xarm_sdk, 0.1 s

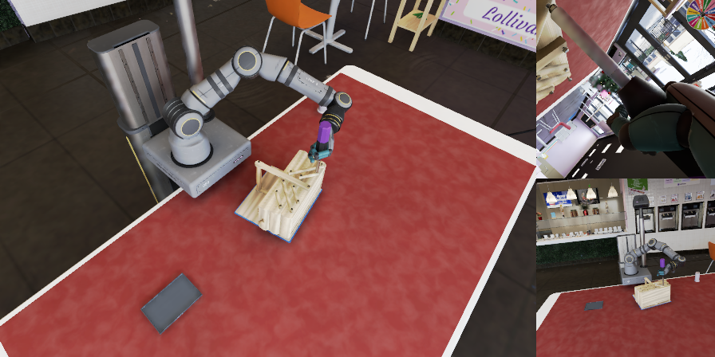R 436 149 264, -34 -93 -13, 94 -33 -9, 0, tips 31 55 85, 16 29 61, 5 28 61. Base. Camera 761 -390 946, -40 46 -79, 74 67 1
arm.set_servo_cartesian([436.3, 149.0, 263.8, -145.8, 81.1, 104.3])
arm.set_gripper_position(0)
arm.move_thumb(30.8, 54.9, 85.4)
arm.move_index(16.4, 28.6, 61.3)
arm.move_middle(4.6, 27.8, 60.6)
base.move(0.0, 0.0, 0.0)

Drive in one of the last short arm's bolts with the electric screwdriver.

arm.set_servo_cartesian([436.9, 149.2, 264.7, -143.3, 81.9, 106.6])
arm.move_thumb(27.8, 61.8, 80.8)
arm.move_index(18.1, 36.5, 42.6)
arm.move_middle(4.8, 36.9, 46.5)
base.move(0.2, -0.2, 0.0)
